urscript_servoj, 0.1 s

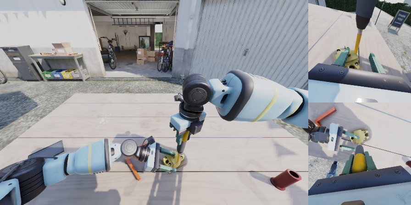R joints 125 32 -87 109 98 -94 49, 455 -110 223, 0 0 -100, 48 -88 0, 31. L joints 86 28 -86 94 128 -29 105, 446 -84 69, -9 -94 -32, -99 10 -2, 60. Torso joints 393. Base. Camera 207 0 555, 83 0 -56, 0 -100 0
servoj([2.1868, 0.5605, -1.5212, 1.9068, 1.7162, -1.6412, 0.8544]) # right
rq_move(184) # right
servoj([1.4960, 0.4829, -1.5087, 1.6407, 2.2311, -0.5023, 1.8296]) # left
rq_move(116) # left
set_torso([0.393])
set_base([0.000, 0.000, 0.0000])

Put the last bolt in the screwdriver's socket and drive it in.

servoj([2.1850, 0.5565, -1.5248, 1.9099, 1.7078, -1.6405, 0.8604]) # right
rq_move(254) # right
servoj([1.4999, 0.4802, -1.5199, 1.6320, 2.2302, -0.5075, 1.8421]) # left
set_base([0.000, 0.000, -0.0001])
